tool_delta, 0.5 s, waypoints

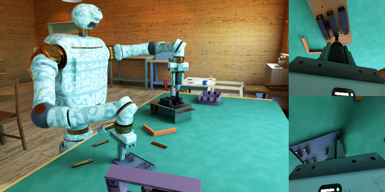R -99 428 761, -12 98 13, -65 -17 74, 4. L 194 219 1234, 0 100 0, 99 0 17, 37. Base. Camera 445, 0 23 97, 100 1 0

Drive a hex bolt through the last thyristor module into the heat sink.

R500500500500499500497 L500499508499499501489 B500500500
